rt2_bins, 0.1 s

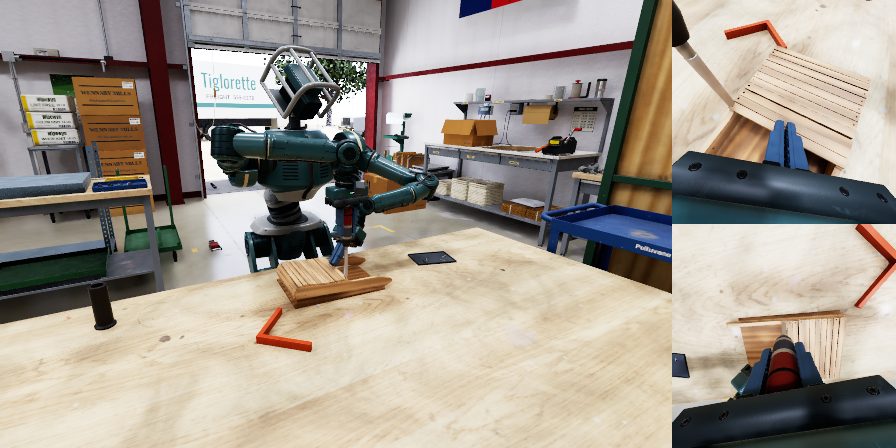R 470 -37 207, 0 0 -100, 8 -100 0, 30. L 380 -27 74, 30 -66 -69, -95 -25 -17, 3. Base. Camera 1267 -503 512, -84 46 -30, 48 88 1

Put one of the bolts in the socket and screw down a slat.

0 128 128 125 128 128 128 255 128 128 128 128 128 128 240 128 128 128
